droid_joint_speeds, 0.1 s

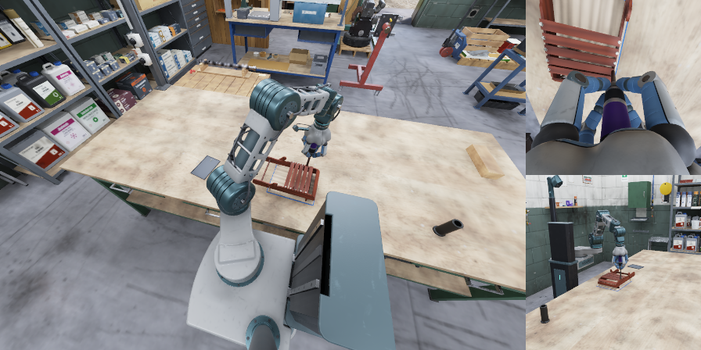R joints 68 57 31 87 -3 62 5, -114 -520 169, 1 -2 -100, -60 -80 1, 21, tips 0 -20 155, 19 0 156, 0 20 155, -19 0 154. Torso joints 572. Base. Head -75 54. Camera -41 93 775, 15 -57 -81, -97 -26 0

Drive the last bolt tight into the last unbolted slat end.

[0.00, 0.00, 0.00, 0.00, 0.00, 0.00, 0.00, 0.96, 0.000, 0.000, 0.000, 0.000, 0.000, 0.000, 0.000, 0.000, 0.000, 0.000, 0.000, 0.000, 0.000, 0.000, 0.000, 0.00, 0.00, 0.00]
